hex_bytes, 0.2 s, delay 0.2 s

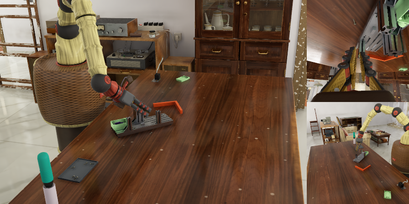R -67 694 1530, 61 67 42, -63 9 77, 8. Base. Camera 809, -2 39 92, 100 4 0

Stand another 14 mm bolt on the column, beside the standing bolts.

8287CA87175DB1F747E71800800800
